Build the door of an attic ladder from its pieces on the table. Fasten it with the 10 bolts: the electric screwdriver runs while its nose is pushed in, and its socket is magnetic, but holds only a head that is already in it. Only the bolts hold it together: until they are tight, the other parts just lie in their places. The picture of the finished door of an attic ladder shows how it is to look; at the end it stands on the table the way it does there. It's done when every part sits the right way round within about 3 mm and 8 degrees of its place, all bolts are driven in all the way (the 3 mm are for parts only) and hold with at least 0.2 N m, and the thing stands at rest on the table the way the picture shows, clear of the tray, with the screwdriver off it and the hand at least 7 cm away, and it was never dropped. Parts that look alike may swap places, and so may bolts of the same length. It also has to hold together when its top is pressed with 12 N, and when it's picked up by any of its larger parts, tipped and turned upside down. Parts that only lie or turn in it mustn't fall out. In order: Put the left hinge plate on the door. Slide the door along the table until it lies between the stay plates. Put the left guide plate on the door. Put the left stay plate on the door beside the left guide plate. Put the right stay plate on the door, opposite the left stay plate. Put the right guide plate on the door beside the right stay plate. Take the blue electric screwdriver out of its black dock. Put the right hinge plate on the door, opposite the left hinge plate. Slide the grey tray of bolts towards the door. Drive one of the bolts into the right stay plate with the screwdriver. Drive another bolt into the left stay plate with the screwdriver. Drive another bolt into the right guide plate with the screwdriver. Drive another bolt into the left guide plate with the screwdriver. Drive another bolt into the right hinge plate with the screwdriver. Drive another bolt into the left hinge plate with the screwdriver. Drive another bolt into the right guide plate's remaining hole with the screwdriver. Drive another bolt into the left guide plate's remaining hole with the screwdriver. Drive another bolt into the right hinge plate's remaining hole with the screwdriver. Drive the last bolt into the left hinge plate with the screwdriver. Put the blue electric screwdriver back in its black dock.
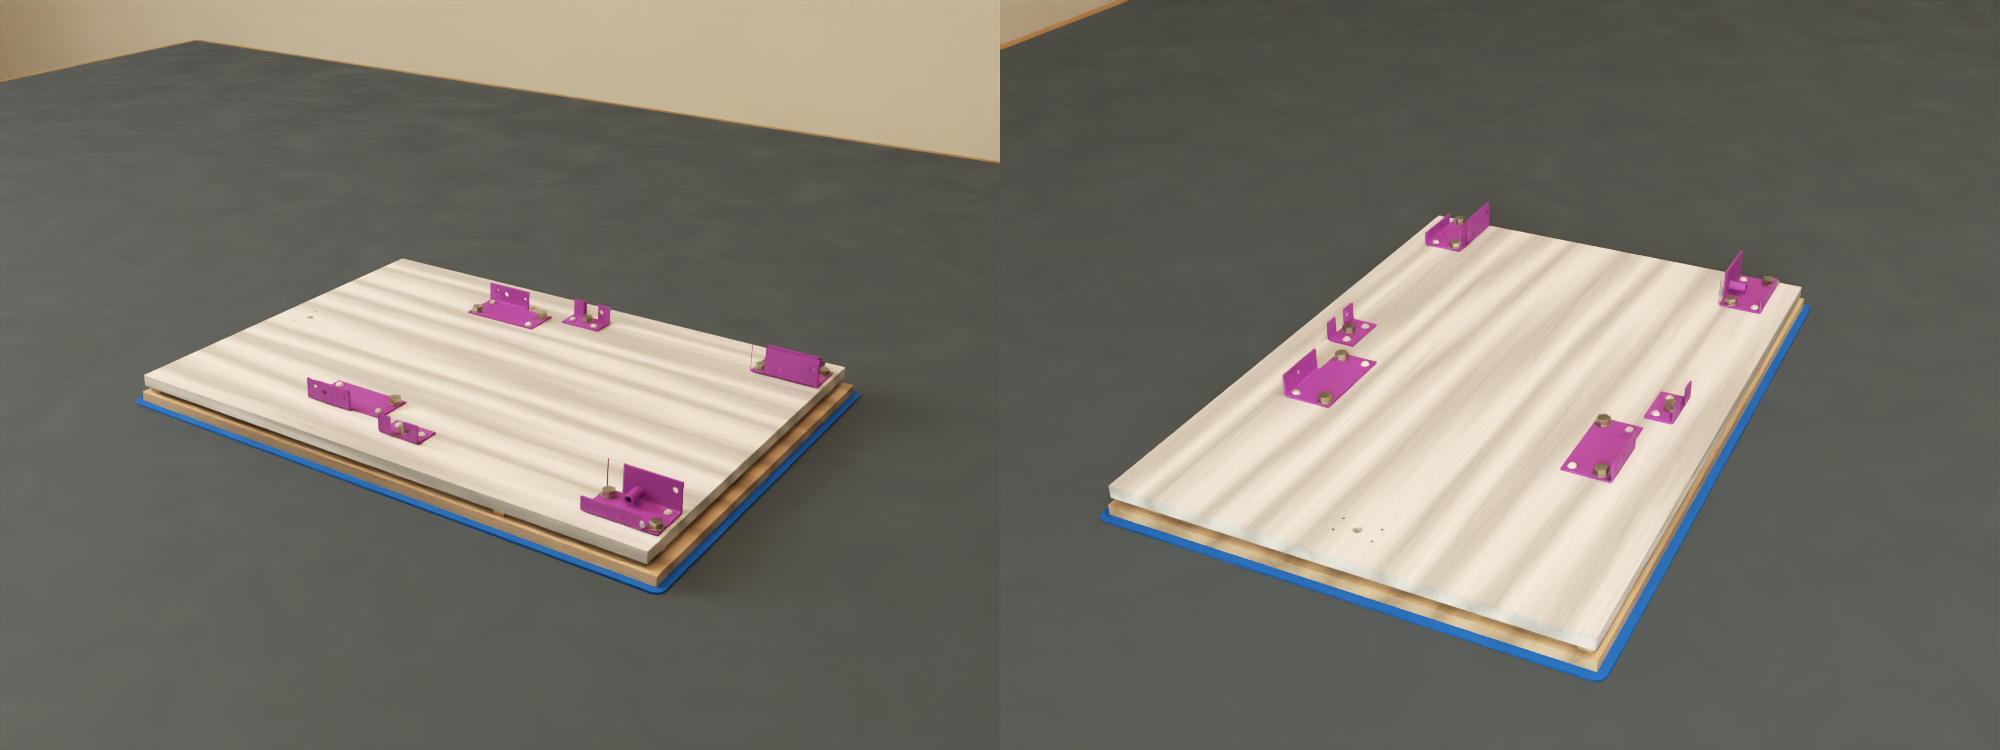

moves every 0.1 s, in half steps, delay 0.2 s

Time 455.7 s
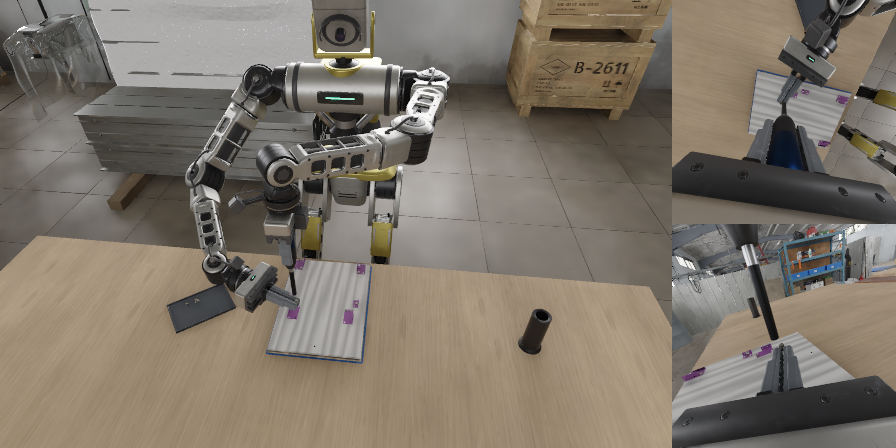C539 R472686411590513457457500410002e404658501 L471651412500600500513500599031e533604447

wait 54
L501500498
L503504497
L503508497
L501508498
L501508498
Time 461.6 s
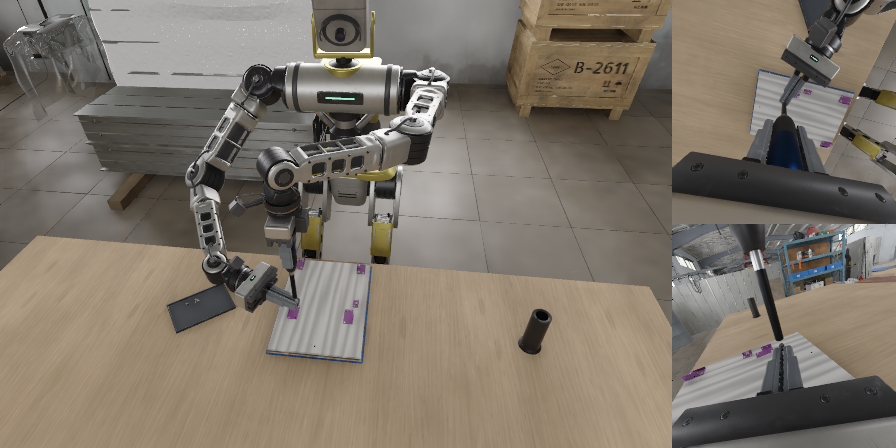C539 R472686411590513458457500410002e404658501 L471652411500600500513500599031e533604447

L500510500
L502512501
L502514501
R500496500499500497500 L500514500
L500514500
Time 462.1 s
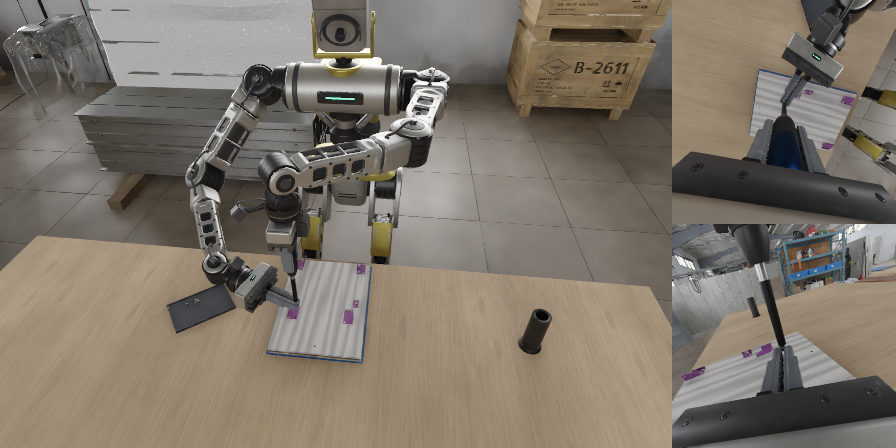C539 R472687411590513458457500410003e404658501 L471654411500600500513500599031e533605447

hold
hold
L503504499
L503500499
L503498499
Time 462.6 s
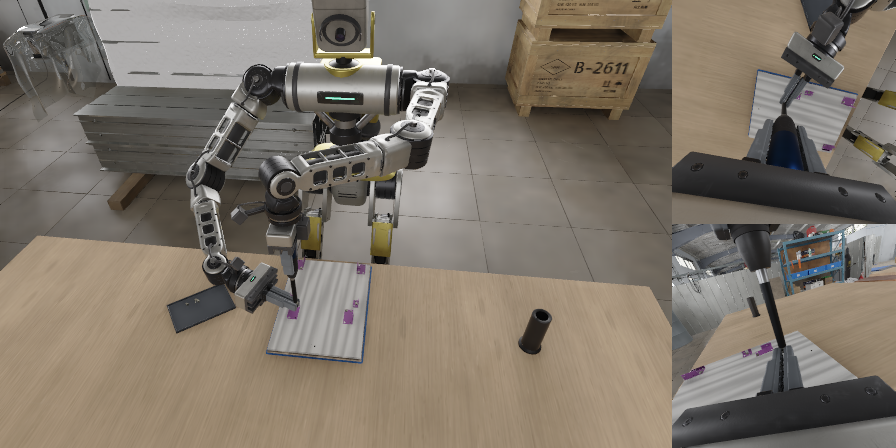C539 R472687411590513457457500410003e404658501 L471656411500600500513500599031e533606447

L503498499
L500500500
hold
hold
hold
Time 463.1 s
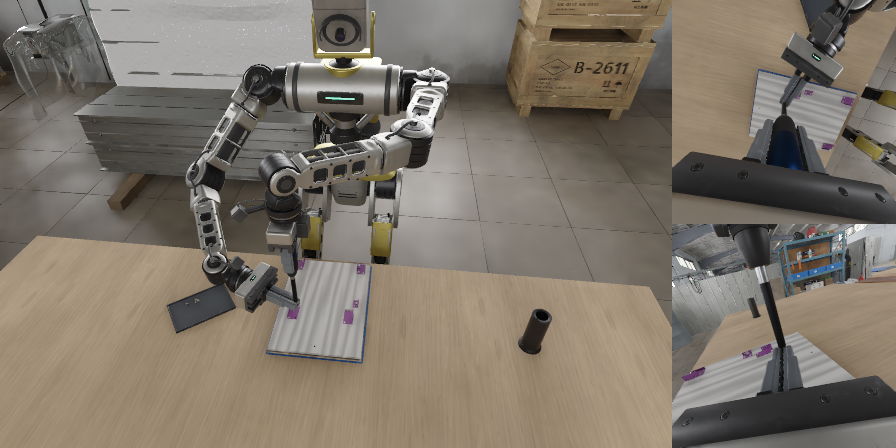C539 R472686411590512457457500410003e404658501 L471654411500600500513500599031e533606447

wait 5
L503500499
L502494501
L502486501
L499478502
L499476502
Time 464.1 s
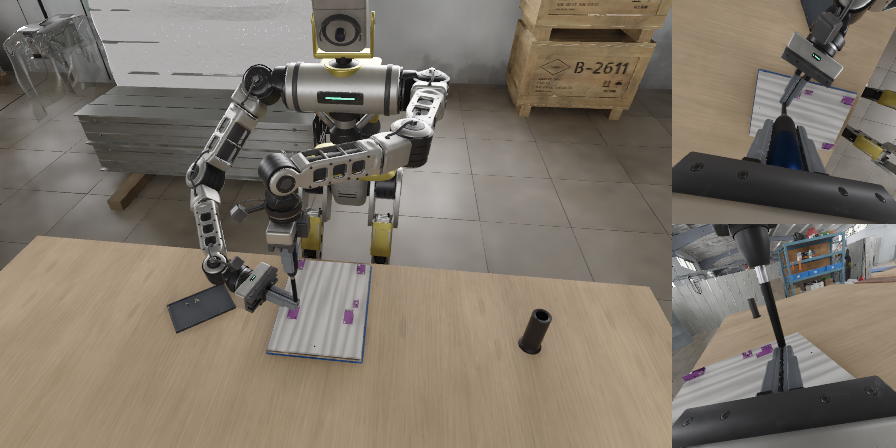C539 R472686411590512457457500410003e404658501 L471654411500600500513500599031e533605447

hold
L500494500
hold
hold
hold
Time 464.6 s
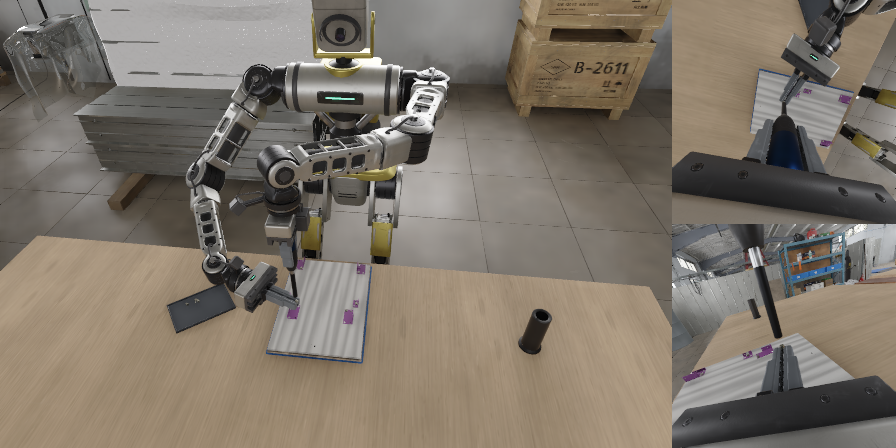C539 R472686411590512457457500410003e404658501 L471650411500600500513500599031e533604447

R500500500499500497500
R500502500495500491500
R502502501494500489500
R502500501497500492500
hold
hold
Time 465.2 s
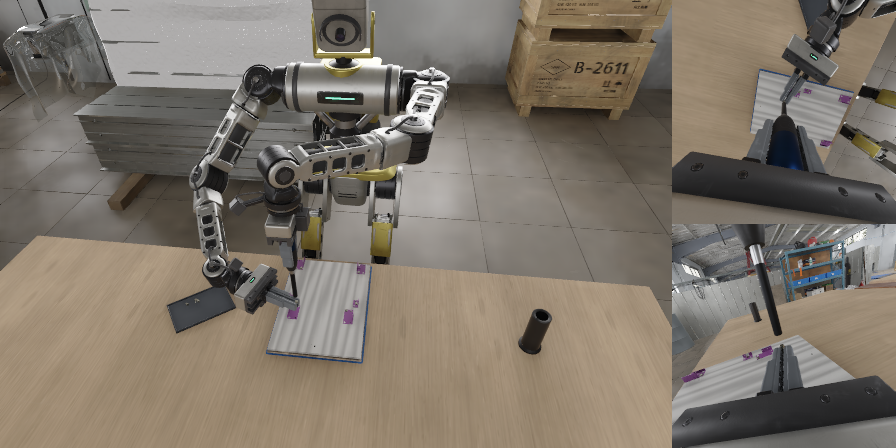C539 R472687411590506457457500410003e407660501 L471650411500600500513500599031e533603447

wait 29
L500502500
L502510501
L502516501
L502514501
L499510502
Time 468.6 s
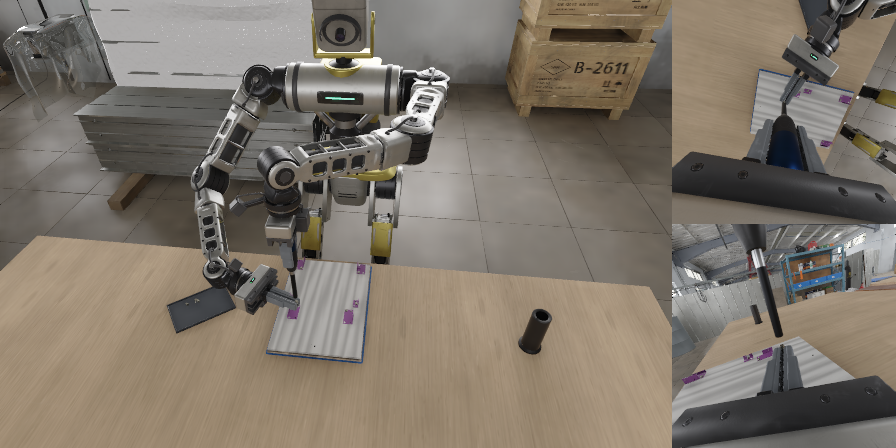C539 R472686411590505457457500410003e407661501 L471651411500600500513500599031e533604447

L500510500
L500510500
L501510498
L500510500
L500510500
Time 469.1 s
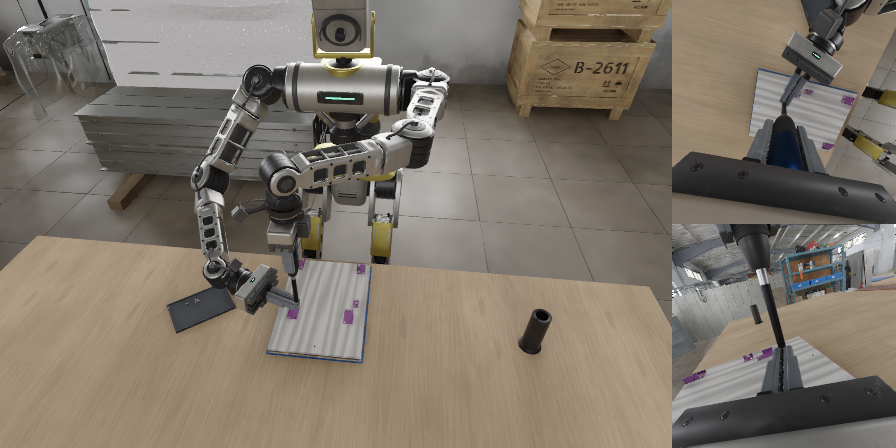C539 R472686411590505457457500410003e407661501 L471655411500600500513500599031e534606447

L502508501
hold
hold
L501500498
L500498500
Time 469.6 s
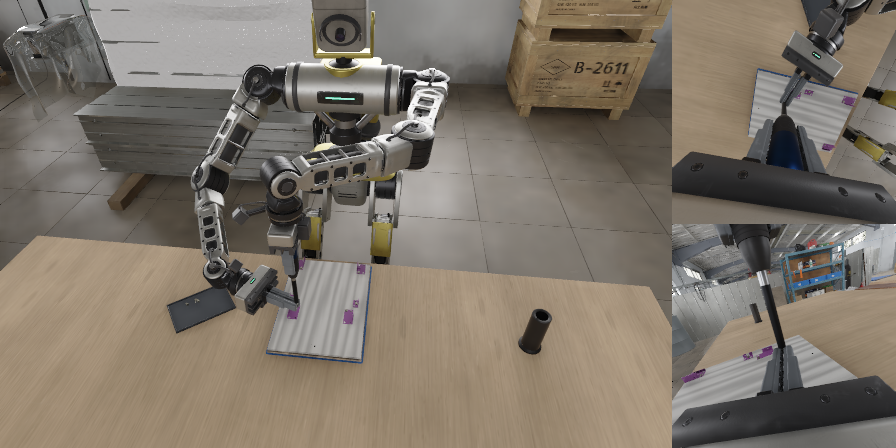C539 R472687411590506457457500410003e407661501 L471656411500600500513500599031e534606447

L502498501
L502498501
hold
hold
hold
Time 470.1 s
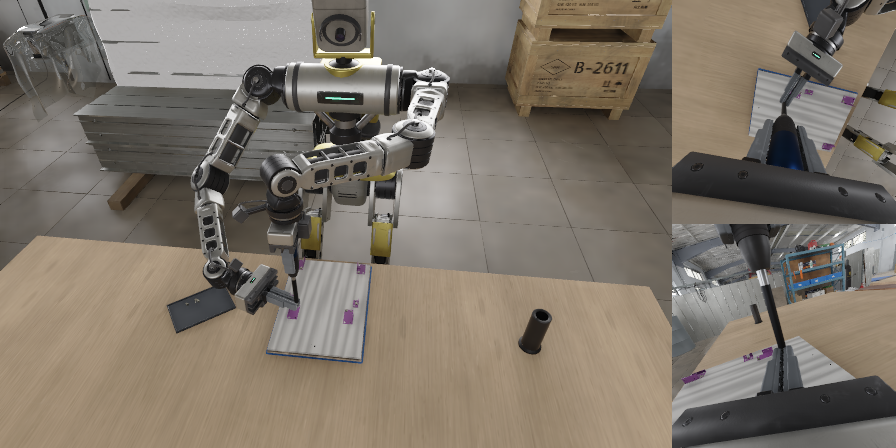C539 R472686411590505457457500410003e407661501 L472655411500600500513500599031e534606447

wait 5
R500498500500500500510
hold
hold
hold
L499494502
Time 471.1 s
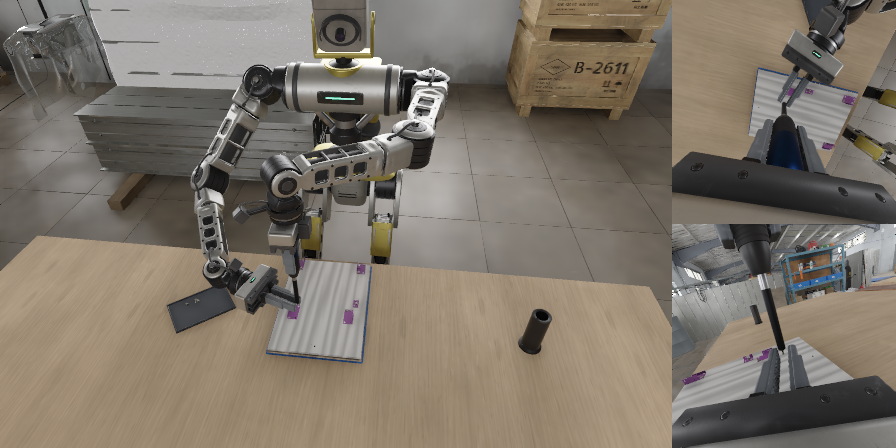C539 R472686411590505457457500410013e407660501 L472655411500600500513500599031e534606447

L498488499
L498484499
L500480500
L502480501
L503486499
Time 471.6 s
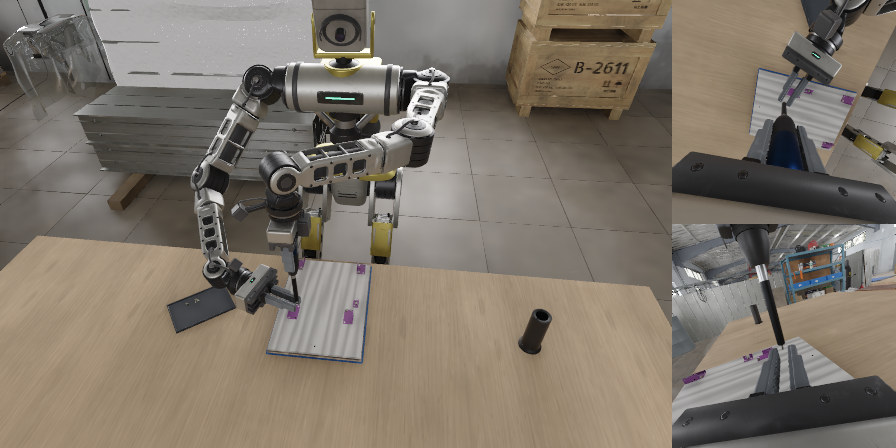C539 R472686411590505457457500410013e407660501 L471653411500600500513500599031e534605447

L500494500
hold
hold
hold
L500498500
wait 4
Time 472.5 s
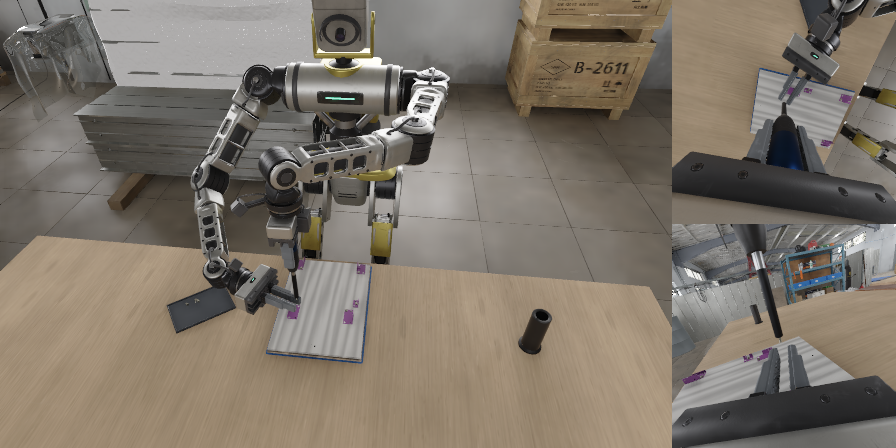C539 R472686411590505457457500410013e407660501 L472651411500600500513500599031e534604447

hold
hold
hold
hold
hold
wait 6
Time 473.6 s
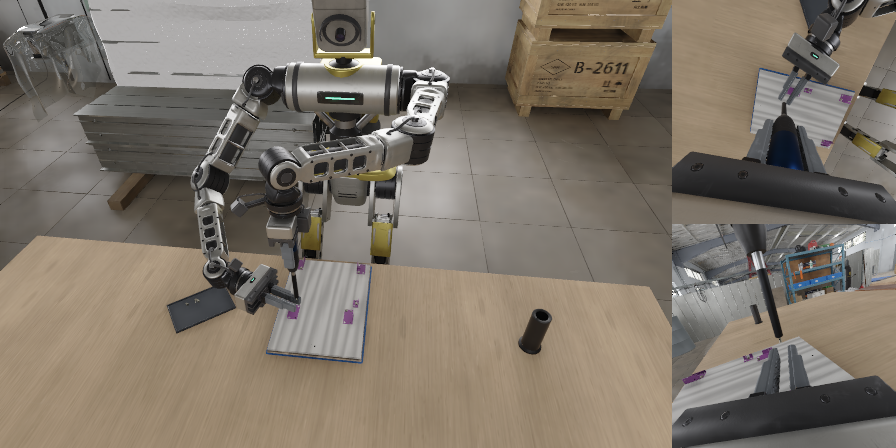C539 R472686411590505457457500410013e407660501 L472651411500600500513500599031e534604447

hold
hold
hold
hold
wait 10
R497500501500500500503 L503498499
